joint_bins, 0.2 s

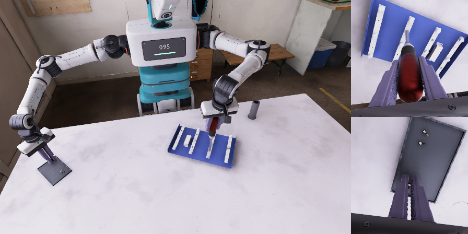R joints 44 81 -59 74 -92 74 -60, 384 -608 26, 0 0 -100, 79 -62 0, 6. L joints 95 27 -92 76 -73 101 51, 478 147 195, -27 -1 -96, 2 -100 0, 34. Torso joints 345. Base. Camera 1037 -87 801, -73 10 -68, 17 98 -4

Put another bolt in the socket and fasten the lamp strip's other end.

128 125 128 131 125 128 133 1 128 128 128 128 128 127 128 49 128 128 128 128
